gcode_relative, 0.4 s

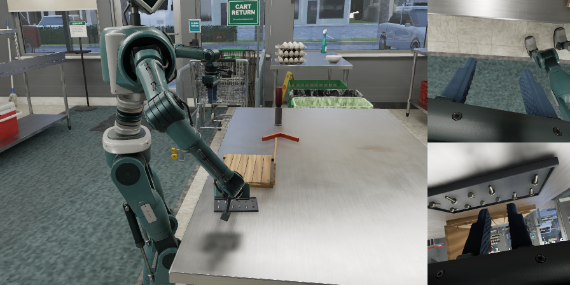R 295 -320 35, 22 77 -60, -96 27 0, 22. L 373 336 230, 0 0 -100, -50 -86 1, 56. Base. Camera -9 -1483 631, 19 93 -32, 98 -21 -2

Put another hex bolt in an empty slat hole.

T1 G91 G1 X1.3 Y4.0 Z-2.0 A0.2 B0.1 C0.2 S16.0
